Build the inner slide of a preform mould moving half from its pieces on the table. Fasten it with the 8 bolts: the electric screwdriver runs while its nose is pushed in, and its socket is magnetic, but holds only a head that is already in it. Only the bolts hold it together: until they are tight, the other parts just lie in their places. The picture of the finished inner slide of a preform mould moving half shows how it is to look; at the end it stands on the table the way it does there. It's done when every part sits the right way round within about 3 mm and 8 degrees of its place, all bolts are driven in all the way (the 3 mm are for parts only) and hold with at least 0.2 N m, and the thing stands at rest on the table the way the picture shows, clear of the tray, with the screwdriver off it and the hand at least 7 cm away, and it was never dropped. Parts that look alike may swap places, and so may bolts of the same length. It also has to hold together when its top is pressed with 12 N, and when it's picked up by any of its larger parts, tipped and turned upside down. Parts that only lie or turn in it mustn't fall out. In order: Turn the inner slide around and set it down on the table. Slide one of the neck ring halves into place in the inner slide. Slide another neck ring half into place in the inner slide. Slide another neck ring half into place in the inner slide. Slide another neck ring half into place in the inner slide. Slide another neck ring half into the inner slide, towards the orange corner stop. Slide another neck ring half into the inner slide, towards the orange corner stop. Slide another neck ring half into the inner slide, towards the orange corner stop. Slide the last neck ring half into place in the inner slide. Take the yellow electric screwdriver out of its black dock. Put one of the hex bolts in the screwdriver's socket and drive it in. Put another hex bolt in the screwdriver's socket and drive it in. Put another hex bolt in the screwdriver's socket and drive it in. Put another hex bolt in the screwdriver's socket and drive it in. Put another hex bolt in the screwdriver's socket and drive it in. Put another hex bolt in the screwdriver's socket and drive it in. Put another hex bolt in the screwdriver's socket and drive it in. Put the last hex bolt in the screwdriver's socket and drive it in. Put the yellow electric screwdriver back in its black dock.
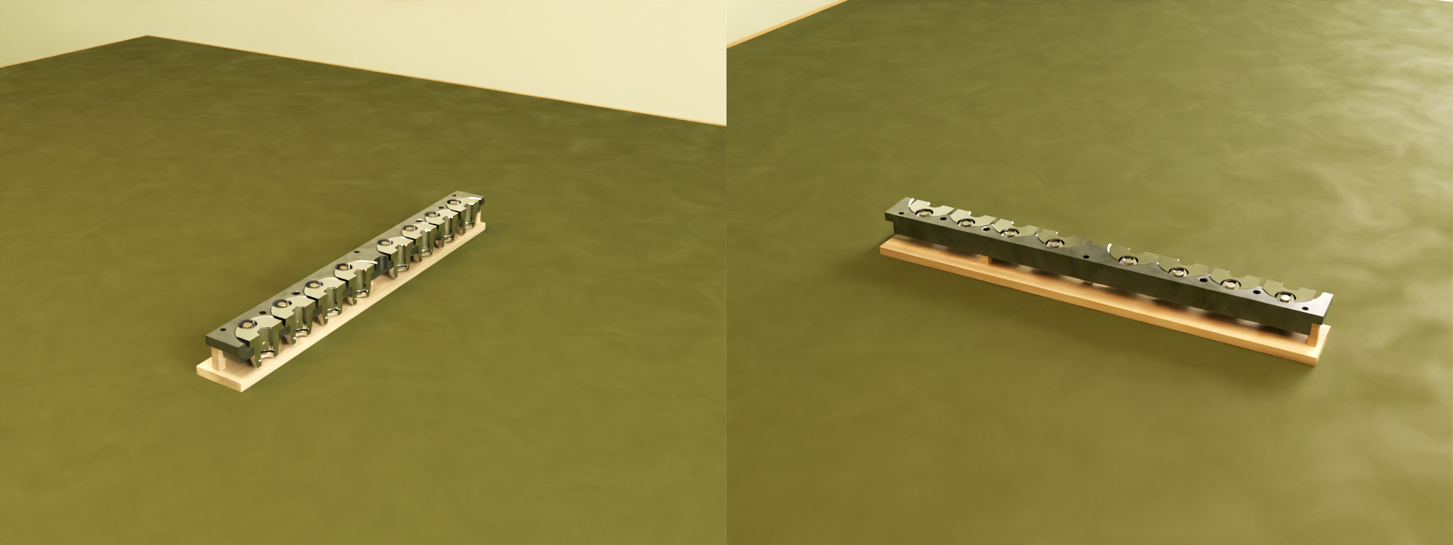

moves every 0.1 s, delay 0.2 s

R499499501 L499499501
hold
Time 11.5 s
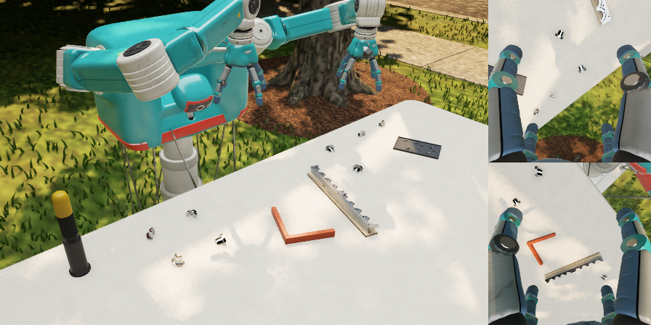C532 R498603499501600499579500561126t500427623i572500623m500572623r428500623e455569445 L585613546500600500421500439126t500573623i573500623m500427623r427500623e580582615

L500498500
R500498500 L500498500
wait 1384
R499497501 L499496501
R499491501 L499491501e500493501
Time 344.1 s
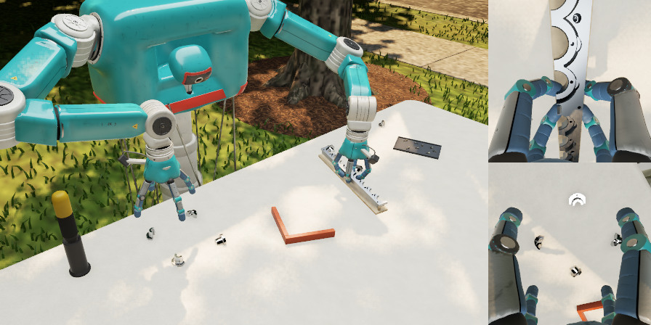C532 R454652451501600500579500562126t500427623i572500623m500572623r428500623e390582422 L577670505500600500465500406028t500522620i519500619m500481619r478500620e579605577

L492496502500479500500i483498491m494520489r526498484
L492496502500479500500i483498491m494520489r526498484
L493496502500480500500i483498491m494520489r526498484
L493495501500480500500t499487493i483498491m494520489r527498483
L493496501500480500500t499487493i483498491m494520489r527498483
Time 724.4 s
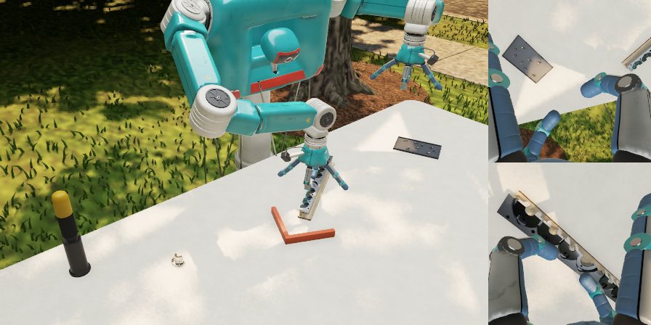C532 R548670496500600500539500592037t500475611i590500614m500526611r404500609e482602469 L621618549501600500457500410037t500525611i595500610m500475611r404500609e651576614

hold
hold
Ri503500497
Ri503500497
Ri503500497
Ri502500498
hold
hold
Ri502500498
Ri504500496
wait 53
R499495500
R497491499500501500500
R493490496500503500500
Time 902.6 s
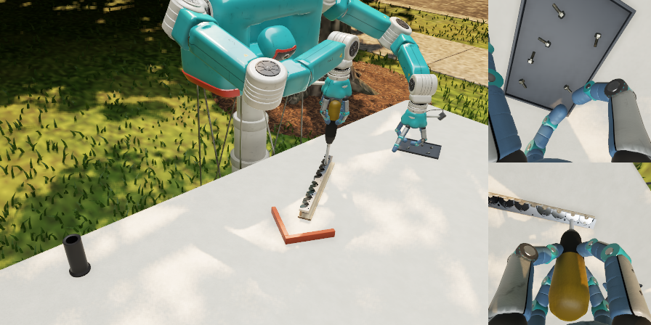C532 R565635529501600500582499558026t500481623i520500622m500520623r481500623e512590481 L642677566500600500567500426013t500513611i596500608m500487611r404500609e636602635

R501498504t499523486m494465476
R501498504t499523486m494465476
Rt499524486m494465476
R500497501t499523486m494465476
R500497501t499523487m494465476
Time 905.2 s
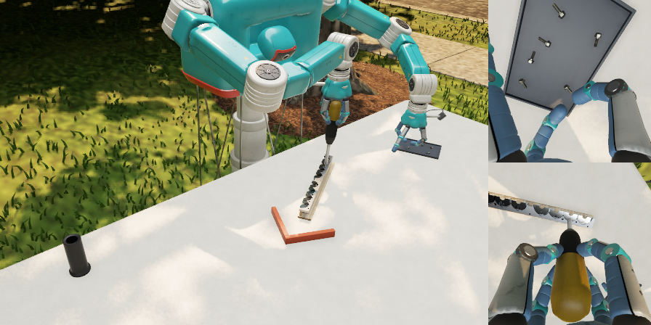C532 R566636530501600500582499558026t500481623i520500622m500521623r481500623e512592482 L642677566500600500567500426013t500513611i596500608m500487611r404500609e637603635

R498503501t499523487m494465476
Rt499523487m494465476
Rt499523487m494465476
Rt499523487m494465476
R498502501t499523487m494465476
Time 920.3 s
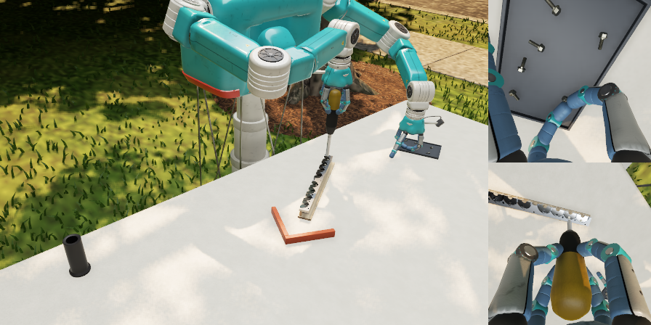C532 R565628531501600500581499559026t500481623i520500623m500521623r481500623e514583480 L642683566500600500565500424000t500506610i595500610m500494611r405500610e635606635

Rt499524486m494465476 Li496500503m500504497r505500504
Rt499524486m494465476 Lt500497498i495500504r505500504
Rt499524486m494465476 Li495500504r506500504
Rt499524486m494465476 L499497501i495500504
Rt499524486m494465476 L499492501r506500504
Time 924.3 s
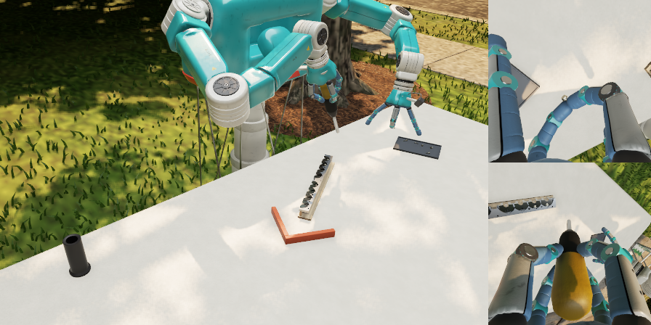C532 R560618531542584535584450518026t500481623i520500623m500521623r481500623e488598468 L619660560481594472441466427000t500506610i586500617m500495610r423500621e638594645

R496499500513506492500t499524486m494465476 L479499495482537492500
R498500501511505494500t499524486m494465476 L478498495481536491500
R500500501510505494500t499524486m494465476 L478498496481535490500
R500500501509504495500t499524486m494465476 L477498496480534489500
R502501501506502497500t499524486m494465476 L477498495479534488500
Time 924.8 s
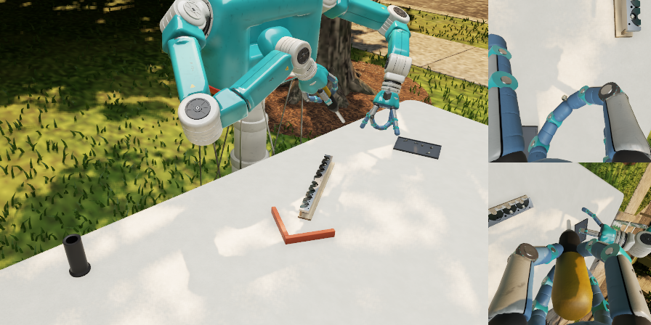C532 R559619532556569546579438498026t500481623i520500623m500521623r481500623e474609470 L608660558472586458408464486000t500506610i586500617m500495610r423500621e637595649

R504501502t499524486m494465476 L478497495479533487500
R505501502501500499500t499524486m494465476 L478497496480530487500
R505501501t499524486m494465476 L478497497482525488500
R503501500t499524486m494465476 L481496498488517491500e500502498
R503500501t499524486m494465476 L485494499493509495500
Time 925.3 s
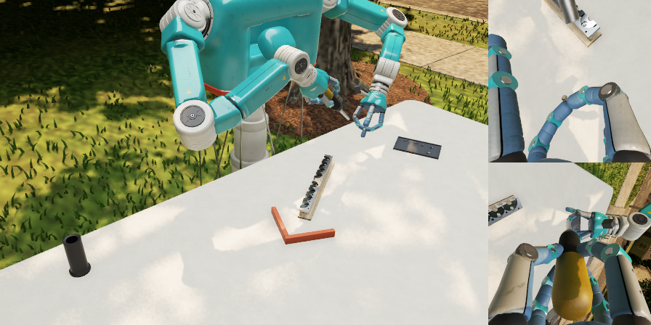C532 R561621532558565549577436493026t500481623i520500623m500521623r481500623e472613472 L596659555464576446413493548000t500506610i586500617m500495610r423500621e636598650

R503499501t499524486m494465476 L488493499
R502499501t499524486m494465476 L491494500
Rt499524486m494465476 L495496500500500500500
Rt499524486m494465476
Rt499524486m494465476
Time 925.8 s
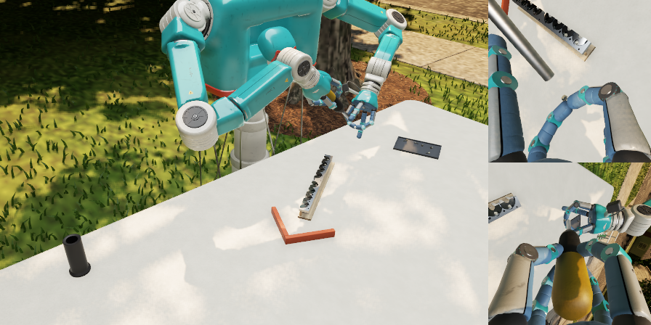C532 R562621532558565549577436493026t500481623i520500623m500521623r481500623e473613472 L591657554463574444417500556000t500506610i586500617m500495610r423500621e636599649

Rt499524486m494465476
Rt499524486m494465476
Rt499524486m494465476
Rt499524486m494465476
Rt499524486m494465476
Rt499524486m494465476
Rt499524486m494465476
Rt499524486m494465476
Rt499524486m494465476
Rt499524486m494465476
Rt499524486m494465476
Rt499524486m494465476
Rt499524486m494465476
Rt499524486m494465476
Rt499524486m494465476
Rt499524486m494465476
Rt499524486m494465476
Rt499524486m494465476
Rt499524486m494465476
Rt499524486m494465476
Rt499524486m494465476
Rt499524486m494465476
R500500501t499524486m494465476
R500504500500501499500t499524486m494465476
R500506500t499524486m494465476 L499498500
R501506501t499524486m494465476 L499497500
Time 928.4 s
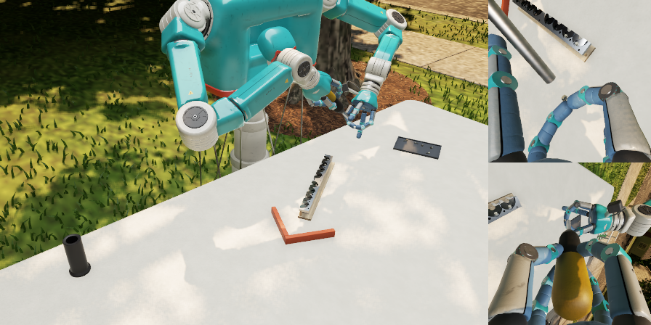C532 R563623532559565549576436493026t500481623i520500623m500521623r481500623e473614473 L591657554463574444417500556000t500506610i586500617m500495610r423500621e636599649

R501504501500501499500t499524486m494465476 L499497500
R501502501t499524486m494465476 L499497500
R501500501t499524486m494465476
R501499501t499524486m494465476
R501499501t499524486m494465476 L499498500
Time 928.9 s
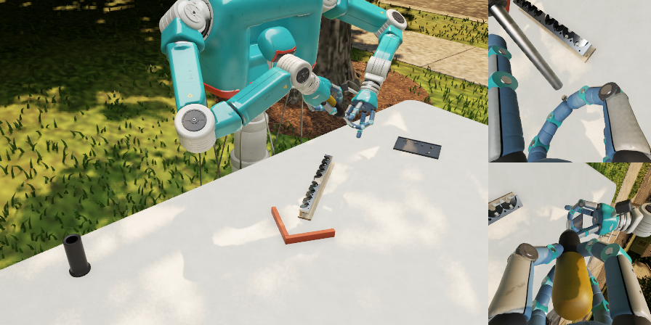C532 R563626532560564548576435492026t500481623i520500623m500521623r481500623e472616474 L590657554463574444417500556000t500506610i586500617m500495610r423500621e636599649

R502499501t499524486m494465476 L498497500
Rt499524486m494465476
Rt499524486m494465476 L500497501
Rt499524486m494465476
Rt499524486m494465476
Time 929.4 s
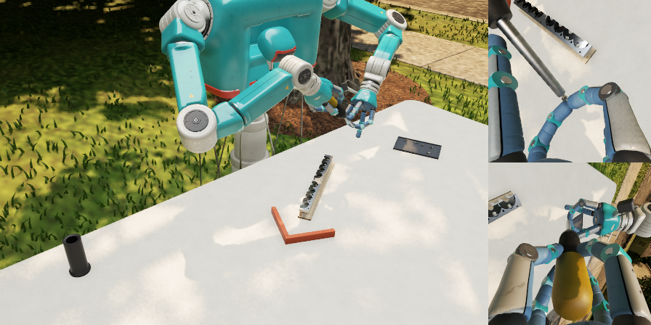C532 R564626533560564548576435492026t500481623i520500623m500521623r481500623e473616474 L590656554463574444417500556000t500506610i586500617m500495610r423500621e636599649

Rt499524486m494465476
Rt499524486m494465476
Rt499524486m494465476
Rt499524486m494465476
Rt499524486m494465476
Rt499524486m494465476
Rt499524486m494465476
Rt499524486m494465476
Rt499524486m494465476
Rt499524486m494465476
Rt499524486m494465476
Rt499524486m494465476
Rt499524486m494465476
Rt499524486m494465476 L499498500t500496498m500506495r499500500
Rt499524486m494465476 Lt500492494i501500499m500512489r497500499
Rt499524486m494465476 L499497499t500487489m500518482r498500499
Rt499524486m494465476 L498497499i499500500m500519481r501500500
Rt499524486m494465476 L498497499t500487489m500520481r502500501
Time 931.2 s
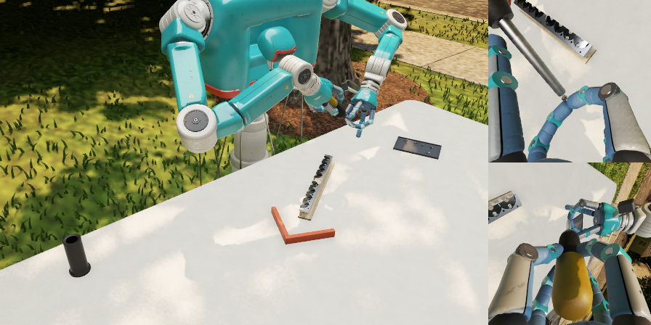C532 R564626533560564548576435492026t500481623i520500623m500521623r481500623e473616474 L590656554463574444417500556000t500506610i586500617m500495610r421500620e636599648

Rt499524486m494465476 Lr503500501
Rt499524486m494465476 L499497500m500520480
Rt499524486m494465476 L498497500i503500498r502500501
Rt499524486m494465476 L497497501
Rt499524486m494465476 L497498502
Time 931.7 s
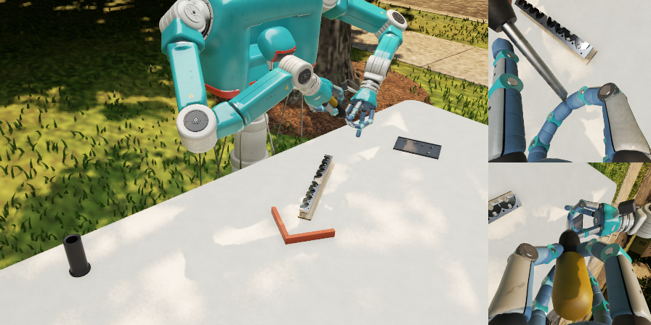C532 R564626533560564548576435492026t500481623i520500623m500521623r481500623e473616474 L589655553463574444417500556000t500505611i581500620m500495611r424500621e636599648

Rt499524486m494465476
R500498501498498499500t499524486m494465476 L499498501
R500498501497496497500t499524486m494465476
R500498501496496497500t499524486m494465476
R499498500496496497500t499524486m494465476
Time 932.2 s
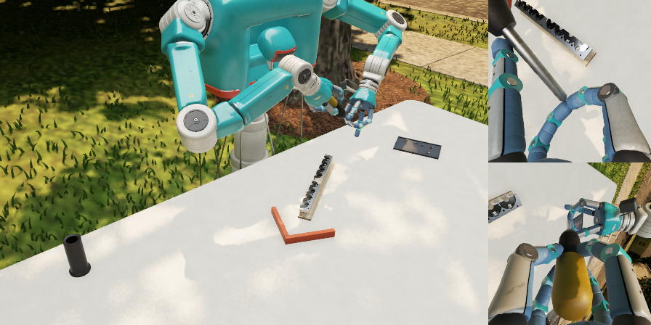C532 R564626533560565548575434495026t500481623i520500623m500521623r481500623e473615474 L589655554463574444417500556000t500505610i582500620m500495611r424500622e636600648

R499497501496495496500t499524486m494465476
R499498501496495496500t499524486m494465476 L499498500
R499498500496496496500t499524486m494465476
R500497500496496497500t499524486m494465476
R500497501496495497500t499524486m494465476
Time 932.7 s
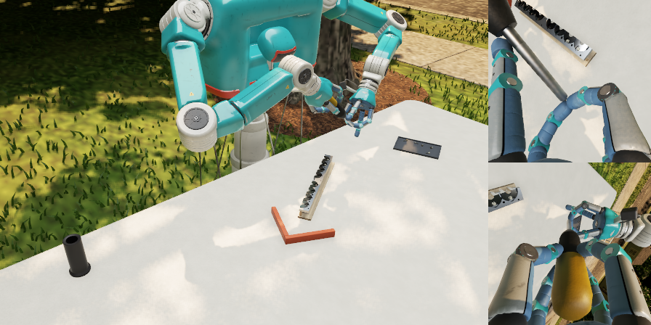C532 R564627533560564548571430506026t500481623i520500623m500521623r481500623e473614473 L589655554463574444417500556000t500505611i582500619m500495611r424500622e636600648

R499498501496496497500t499524486m494465476 L500498500
R499498500498498498500t499524486m494465476
R499498500499499499500t499524486m494465476 L499498500
Rt499524486m494465476
Rt499524486m494465476
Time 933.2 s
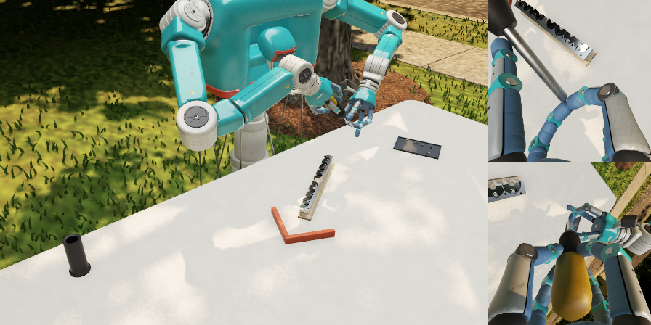C532 R564626532560564548567427514026t500481623i520500623m500521623r481500623e473613472 L589655553463574444417500556000t500505611i582500619m500495611r424500622e636600648

Rt499524486m494465476
Rt499524486m494465476
Rt499524486m494465476
Rt499524486m494465476
Rt499524486m494465476
Rt499524486m494465476
Rt499524486m494465476
Rt499524486m494465476
Rt499524486m494465476
Rt499524486m494465476 Lm500519481
Rt499524486m494465476 Lt500494495i501500499m500511492
Rt499524486m494465476 Lt500501500i501500500m500501500
Rt499524486m494465476 Lt500502500m500498500
Rt499524486m494465476 Lt500503500i501500499m500497500
R500497501t499524486m494465476r533500477 Lt500504500m500495500
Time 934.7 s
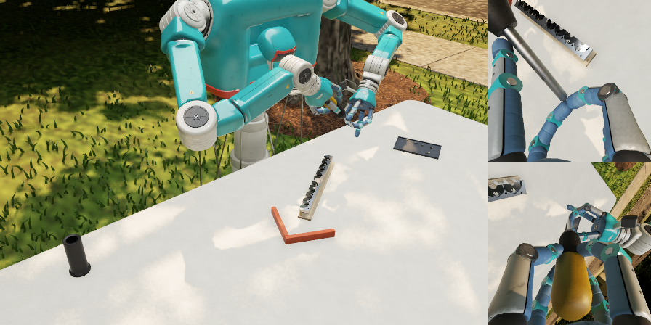C532 R564627532559565548567427515026t500481623i520500623m500521623r481500623e473613472 L589655553463574444417500556000t500506611i582500619m500494611r424500622e636600648

Rt499524486m494465476 Lt500506500i505500497m500494500r493500497
Rt499524486m494465476 Li509500494r487500493
Rt499524486m494465476 Li510500493m500496500r484500490
Rt499524486m494465476 Li509500493r488500491
Rt499524486m494465476
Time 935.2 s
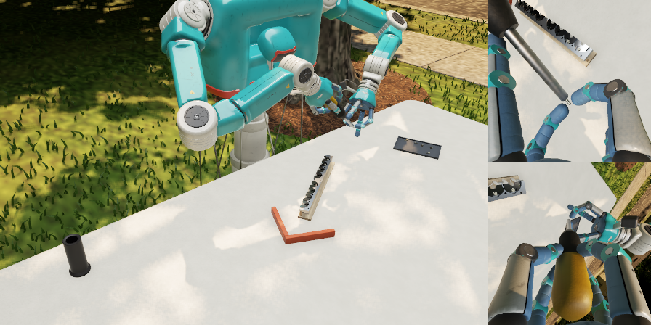C532 R564626533559565548567427515026t500481623i520500623m500521623r481500623e473613472 L588655553463574444417500556011t500513611i589500615m500488611r414500616e636600648

Rt499524486m494465476 Lr494500495
Rt499524486m494465476 Li503500498
Rt499524486m494465476
Rt499524486m494465476
Rt499524486m494465476 Li502500498
Rt499524486m494465476
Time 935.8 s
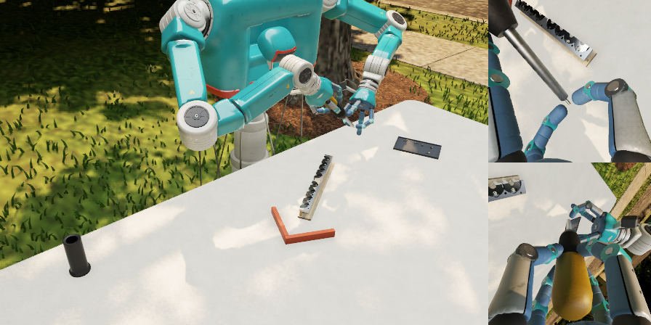C532 R564626533559565548567427515026t500481623i520500623m500521623r481500623e473613472 L589655553463574444417500556013t500513611i595500610m500487611r404500609e636600648

Rt499524486m494465476
Rt499524486m494465476
Rt499524486m494465476
Rt499524486m494465476
Rt499524486m494465476
Rt499524486m494465476
Rt499524486m494465476
Rt499524486m494465476
Rt499524486m494465476
Rt499524486m494465476
Rt499524486m494465476r533500478
Rt499524486m494465476
Rt499524486m494465476
Rt499524486m494465476
Rt499524486m494465476
Rt499524486m494465476
Rt499524486m494465476
Rt499524486m494465476
Rt499524486m494465476
Rt499524486m494465476
Rt499524486m494465476
Rt499524486m494465476
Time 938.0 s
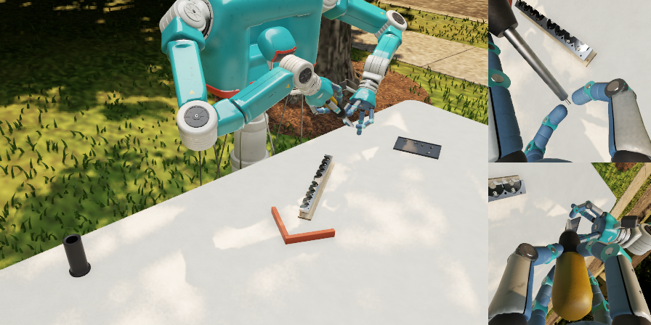C532 R564626533559565548567427515026t500481623i520500623m500521623r481500623e473613472 L588655553463574444417500556013t500513611i595500610m500487611r404500609e636600648

Rt499524486m494465476
Rt499524486m494465476
Rt499524486m494465476
Rt499524486m494465476
Rt499524486m494465476
Rt499524486m494465476
Rt499524486m494465476
Rt499524486m494465476
Rt499524486m494465476
Rt499524486m494465476
Rt499524486m494465476
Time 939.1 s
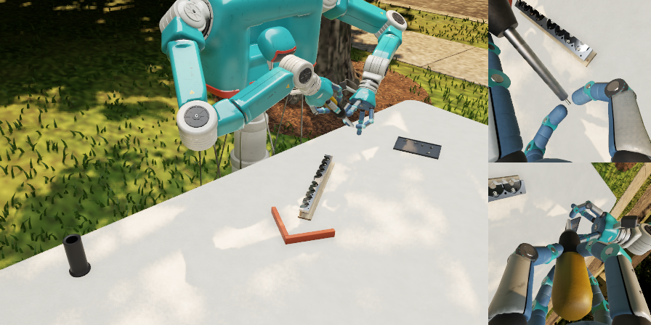C532 R564626533559565548567427515026t500481623i520500623m500521623r481500623e473613472 L588655553463574444417500556013t500513611i595500610m500487611r404500609e636600648

Rt499524486m494465476
Rt499524486m494465476
Rt499524486m494465476
Rt499524486m494465476
Rt499524486m494465476
Rt499524486m494465476
Rt499524486m494465476
Rt499524486m494465476
Rt499524486m494465476
Rt499524486m494465476
Rt499524486m494465476
Rt499524486m494465476
Rt499524486m494465476
Rt499524486m494465476
Rt499524486m494465476
Rt499524486m494465476
Rt499524486m494465476
Rt499524486m494465476
Rt499524486m494465476
Rt499524486m494465476
Rt499524486m493465476
Rt499524486m493465476
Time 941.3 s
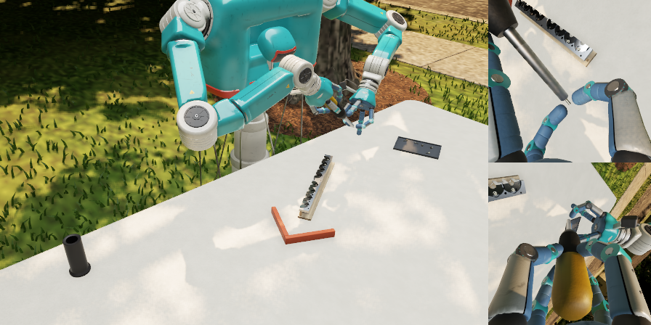C532 R564626533559565548567427515026t500481623i520500623m500521623r481500623e473613472 L588655553463574444417500556013t500513611i595500610m500487611r404500609e636600648

Rt499524486m493465476
Rt499524486m493465476
Rt499524486m493465476
Rt499524486m493465476
Rt499524486m493465476
Rt499524486m493465476
Rt499524486m493465476
R498497500t499524486m493465476 L502498501
R495495499t499524486m493465476 L508496504
R492493499t499524486m493465476 L514494507
R492492498499499501500t499524486m493465476 L518492508
R493492497497498503500t499524486m493465476 L519491508
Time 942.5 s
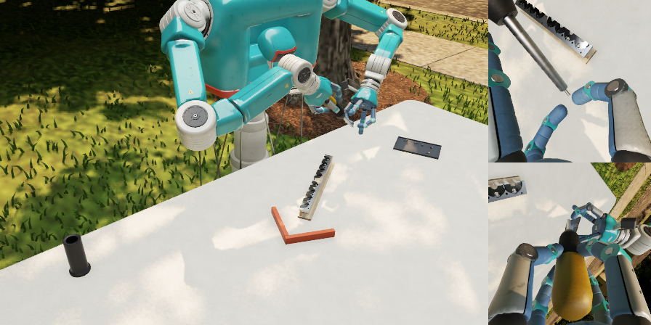C532 R563625532559565548567427515026t500481623i520500623m500521623r481500623e472612471 L592654555463574444417500556013t500513611i595500610m500487611r404500609e636596650

R495492496495498506500t499524486m493465476 L517491507
R497493495492497509500t499524486m493465476 L516493506501500499500
R501495494490495512500t499524486m493465476 L520495507503499499500
R505496492488494514500t499524486m493465476r533500477 L524498507505497499500
R507496491487494516500t499524486m493465476 L522501507507496499500
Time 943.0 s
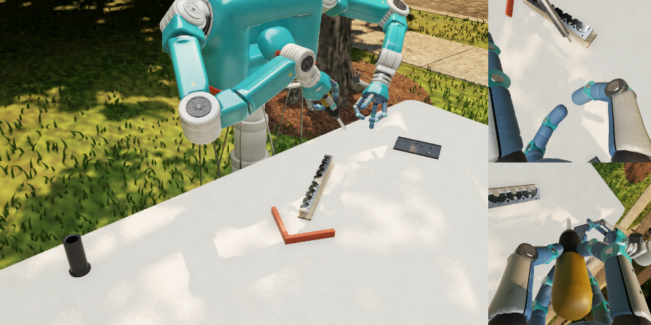C532 R561623529547577542575440526026t500481623i520500623m500521623r481500623e479603468 L602651559464576446417499555013t500513611i595500610m500487611r404500609e638588654

R507496492486494517500t499524486m493465476 L520504507508496498500
R507496493488493516500t499524486m493465476 L522506507509495498500
R507497493489493515500t499524486m493465476 L529507507512493497500
R507499493490494515500t499524486m493465476 L537509509515491496500
R508501493490494515500t499524486m493465476 L543511511517490495500
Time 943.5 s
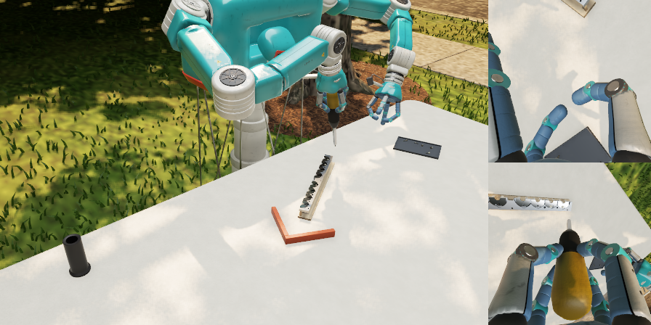C532 R564623524517595526584473547026t500481623i520500623m500521623r481500623e498588469 L616655562471585456412494546013t500513611i595500610m500487611r404500609e639584653

R508502493490493515500t499524486m493465476 L545512513517489495500
R506502494491494514500t499524486m493465476 L545512513517488494500e505497485
R504503496494496509500t499524486m493465476 L546512512517488493500
R501504498497498505500t499524486m493465476 L545511510516488492500
R500504499498499503500t499524486m493465476 L540511508514489492500
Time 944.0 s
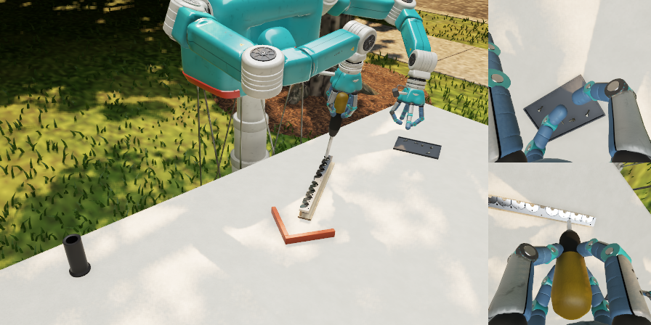C532 R567626520490599510582503558026t500481623i520500623m500521623r481500623e512581477 L641662569487597481403492524013t500513611i595500610m500487611r404500609e641583646

R500505500t499524486m493465476 L533511507511491493500
R500505501499500500500t499524486m493465476 L523514506508493494500
R499506501t499524486m493465476 L515516505506495496500
R499504501t499524486m493465476 L508518503
R500503501t499524486m493465476 L502516501501499499500
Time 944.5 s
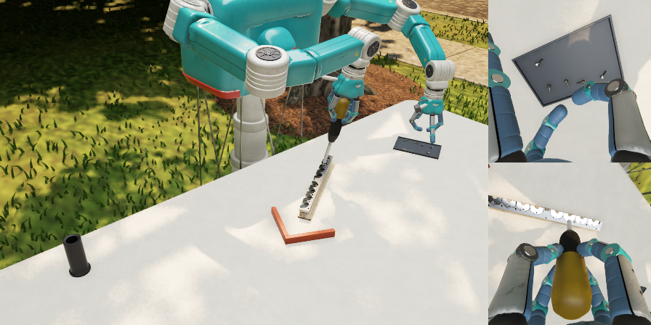C532 R567630520487599508581506558026t500481623i520500623m500521623r481500623e513582478 L657671573499600499400499508013t500513611i595500610m500487611r404500609e642587637

R500501500t499524486m493465476 L499512501
R499500500t499524486m493465476 L500506501
Rt499524486m493465476 L499502501
Rt499524486m493465476
R500497501t499524486m493465476
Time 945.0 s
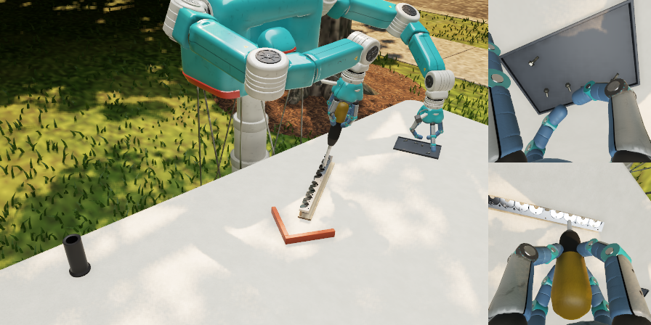C532 R568632520487599508581506558026t500481623i520500623m500521623r481500623e513583478 L658677573500600500400500507013t500513611i595500610m500487611r404500609e641591636

Rt499524486m493465476
Rt499524486m493465476
Rt499524486m493465476
Rt499524486m493465476
Rt499524486m493465476 L500498500
Rt499524486m493465476
Rt499524486m493465476
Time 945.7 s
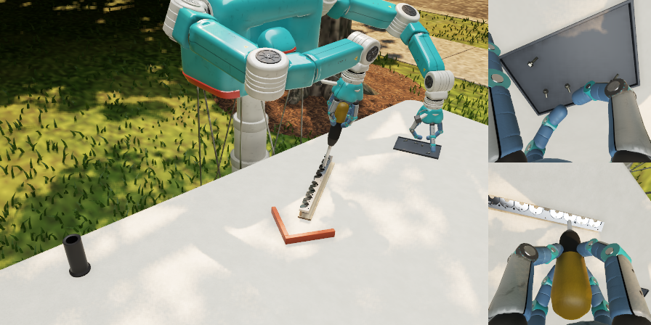C532 R568632520487599508581506558026t500481623i520500623m500521623r481500623e513583479 L658677573500600500400500507013t500513611i595500610m500487611r404500609e641591636

Rt499524486m493465476
Rt499524486m493465476
Rt499524486m493465476
Rt499524486m493465476
Rt499524486m493465476
Rt499524486m493465476
Rt499524486m493465476
Rt499524486m493465476
Rt499524486m493465476
Rt499524486m493465476
Rt499524486m493465476
R499498501t499524486m493465476
R499500501t499524486m493465476
R499501501t499524486m493465476
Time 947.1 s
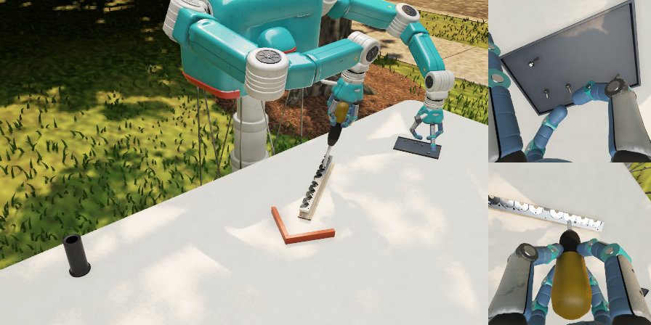C532 R568632520487599508581506558026t500481623i520500623m500521623r481500623e513584479 L658677573500600500400500507013t500513611i595500610m500487611r404500609e641591635

R499501501t499524486m493465476
R499500501t499524486m493465476
R499500501t499524486m493465476
Rt499524486m493465476
R500500501t499524486m493465476
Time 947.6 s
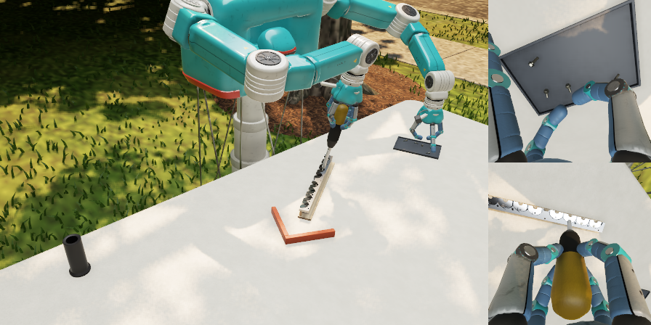C532 R567634520487599508581506558026t500481623i520500623m500521623r481500623e513585479 L658677573500600500400500507013t500513611i595500610m500487611r404500609e641591635

R500500500t499524486m493465476
R499498501t499524486m493465476r533500478
Rt499524486m493465476
Rt499524486m493465476
Rt499524486m493465476
Rt499524486m493465476
